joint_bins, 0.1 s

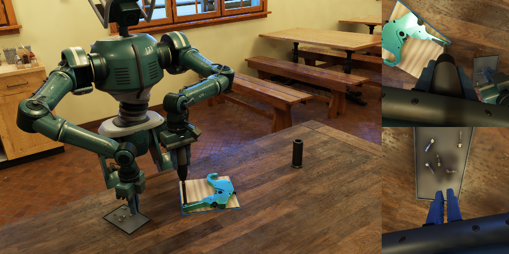R joints 79 39 -111 94 -102 63 21, 445 -189 50, 0 0 -100, -63 78 0, 7. L joints 79 6 -83 72 78 -92 66, 497 -25 193, 0 0 -100, 0 -100 0, 36. Torso joints 440. Base. Camera 1383 -444 740, -81 43 -39, 49 87 -7

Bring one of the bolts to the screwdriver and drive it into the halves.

128 128 128 128 128 128 128 20 128 128 128 128 128 128 128 1 128 128 128 128
